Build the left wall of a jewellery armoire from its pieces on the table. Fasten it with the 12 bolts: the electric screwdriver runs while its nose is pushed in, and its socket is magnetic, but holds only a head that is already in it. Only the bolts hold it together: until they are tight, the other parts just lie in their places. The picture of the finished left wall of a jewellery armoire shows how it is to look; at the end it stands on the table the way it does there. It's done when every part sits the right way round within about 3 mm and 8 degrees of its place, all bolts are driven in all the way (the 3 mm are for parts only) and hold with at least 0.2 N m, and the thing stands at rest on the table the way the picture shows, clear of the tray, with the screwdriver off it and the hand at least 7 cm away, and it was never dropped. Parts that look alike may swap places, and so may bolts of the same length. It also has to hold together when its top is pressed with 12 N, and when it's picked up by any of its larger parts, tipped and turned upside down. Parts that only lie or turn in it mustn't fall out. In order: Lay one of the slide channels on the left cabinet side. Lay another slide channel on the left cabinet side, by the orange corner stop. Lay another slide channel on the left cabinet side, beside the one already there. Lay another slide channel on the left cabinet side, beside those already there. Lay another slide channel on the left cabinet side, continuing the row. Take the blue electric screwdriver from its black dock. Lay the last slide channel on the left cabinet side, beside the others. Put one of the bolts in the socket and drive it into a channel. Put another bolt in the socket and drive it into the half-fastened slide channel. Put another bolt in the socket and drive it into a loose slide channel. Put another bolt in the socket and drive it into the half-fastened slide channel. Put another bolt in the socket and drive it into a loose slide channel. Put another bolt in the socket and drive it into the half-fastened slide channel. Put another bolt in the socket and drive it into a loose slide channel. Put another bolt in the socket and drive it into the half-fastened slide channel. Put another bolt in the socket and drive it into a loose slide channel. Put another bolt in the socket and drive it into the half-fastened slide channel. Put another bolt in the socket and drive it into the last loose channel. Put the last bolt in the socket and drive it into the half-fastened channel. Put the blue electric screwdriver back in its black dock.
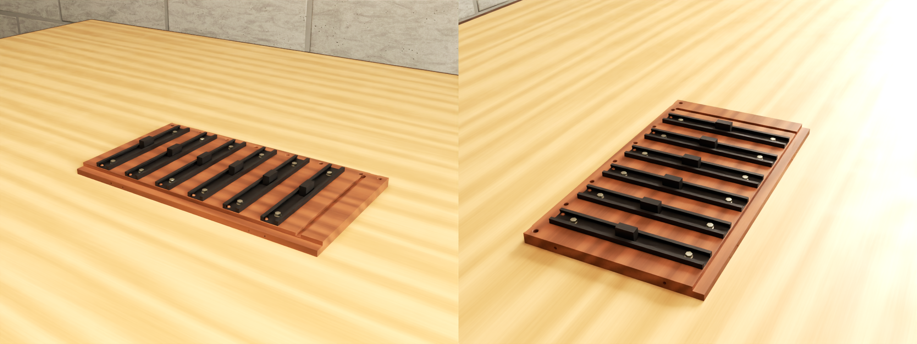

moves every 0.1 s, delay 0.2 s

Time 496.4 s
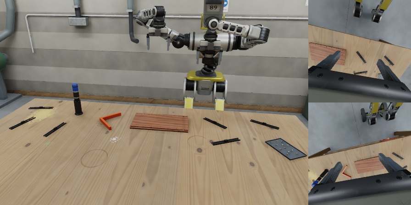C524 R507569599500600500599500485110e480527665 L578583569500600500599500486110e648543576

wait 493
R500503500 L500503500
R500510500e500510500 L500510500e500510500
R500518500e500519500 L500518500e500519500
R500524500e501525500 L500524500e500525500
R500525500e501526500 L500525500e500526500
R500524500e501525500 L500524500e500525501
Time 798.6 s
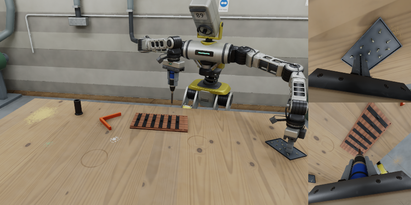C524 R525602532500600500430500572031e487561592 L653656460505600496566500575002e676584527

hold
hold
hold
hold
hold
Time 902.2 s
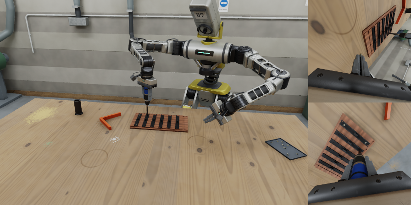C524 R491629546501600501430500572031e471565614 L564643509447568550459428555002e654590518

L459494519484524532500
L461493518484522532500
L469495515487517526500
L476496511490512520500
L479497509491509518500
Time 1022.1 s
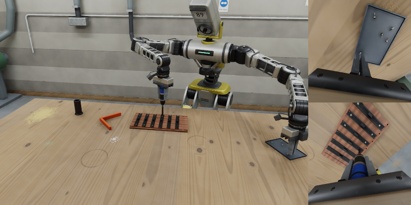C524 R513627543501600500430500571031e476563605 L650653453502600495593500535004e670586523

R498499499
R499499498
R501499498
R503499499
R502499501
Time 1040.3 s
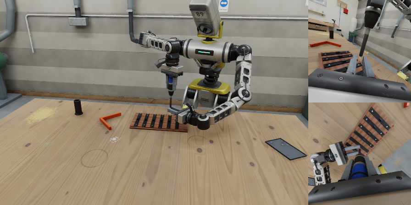C524 R523607529500600500430500572032e489553592 L522636529430502572572500570008e617618530

R500498500 L503500498
R499498500 L507500494
R498499498 L514500489498500499500
R495502495 L522501484495500499500
R489509489 L533503482490500497500
R483516484 L540506482485501496500
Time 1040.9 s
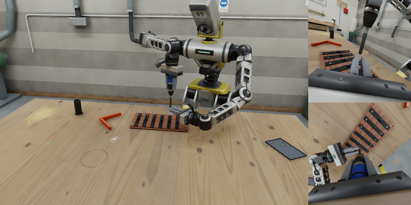C524 R522607528501600500430500572032e489553592 L525636527430503572572500570008e619617529

R479523479 L546508482480501494500
R478526478 L549508482478501493500
R480524481 L550508482477500493500e550480492
R485520486 L550507483477501494500
R492515492 L550507482478501494500
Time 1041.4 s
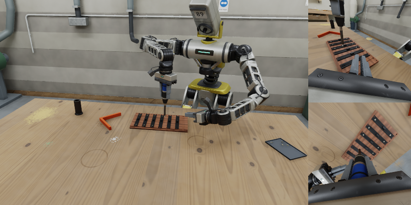C524 R514616519501600501430500572032e491559588 L547639517432530567573514567008e640612524

R496510496 L550508481478501493500
R499505499 L550508481477501493500
R500503500 L550508481477501493503
L551507481478501492503
L551506480479503491496
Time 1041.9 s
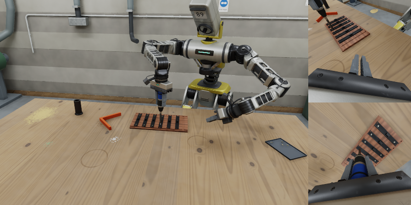C524 R509624515501600500430500572032e493564585 L573643508439563548576531557008e664601525

L551506480480504490500
L552506480481505488500
L553506480482506487500
L553506480482507486500
L553506480482507486500
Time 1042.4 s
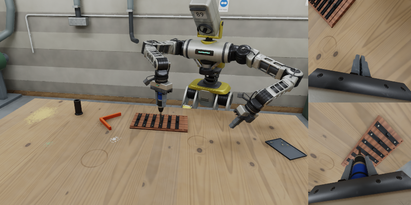C524 R509625515501600500430500572032e493565585 L601646498454586522585536539003e681590532

L553505480482507486500
L553504480482507486500
L552503480482506486500
L552503480482506486500
L550503480483506486500
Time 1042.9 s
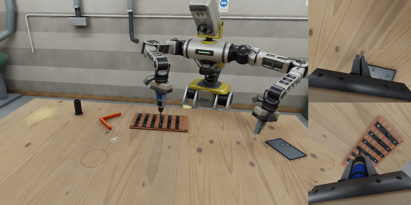C524 R509624515501600500430500572032e493565585 L629649487479598495596522517003e691580540

L543505483485506488500
L533506487488504491500
L521506493493502494500
L510505497497501497500
hold
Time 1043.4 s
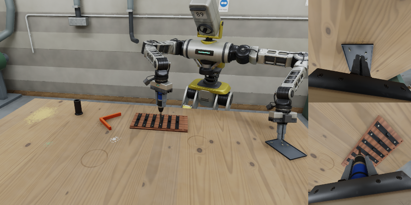C524 R509624515501600500430500572032e493565585 L653651478499595468600502504003e696573547

L501501500
hold
L500500500
hold
hold
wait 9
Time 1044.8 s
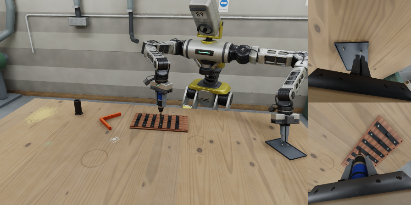C524 R509624515500600500430500572032e493565585 L656652477501594466600500503003e697572547

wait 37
R500501500 L500501500500501500500
R499502500 L501503500500502500500
R499503500 L501506501500502500500
R500503500 L500507501501502500500
R500503500 L500506501503502500500
R500503500 L500504502505501500500
R500501499 L500503503507500500500
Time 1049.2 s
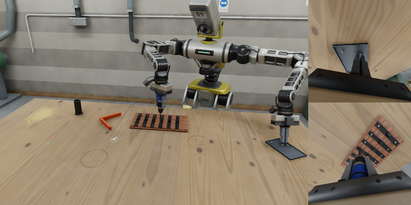C524 R509626515501600500430500572032e493565585 L656655477500594467600500500003e697573547

R500500499 L500502503509500500500
R501499500 L500501503511500500500
L499501503511500500500
R500499501 L500501503510500499500
R499499501 L500502502509500499500
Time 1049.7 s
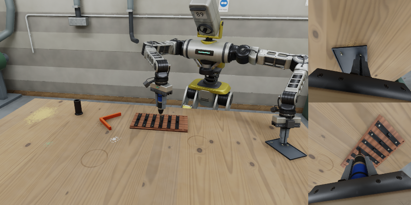C524 R509627515500600500430500572032e494566585 L656656479500598482600500499003e695576544

R498499500 L500502502507500500500
R499500499 L500501501504500500500
R501500498 L500501501
R502499499
R502499501
